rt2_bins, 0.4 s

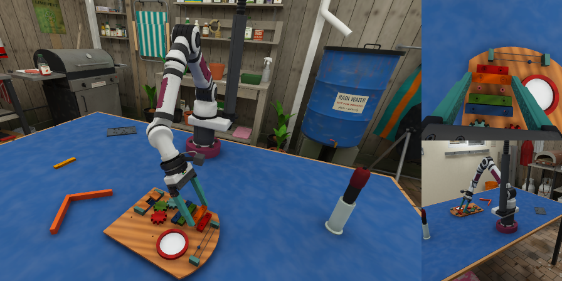R 414 149 51, 5 50 -87, 99 -11 -1, 69. Camera 786 292 485, -85 -28 -46, -34 94 7

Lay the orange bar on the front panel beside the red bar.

0 128 128 125 128 128 128 75
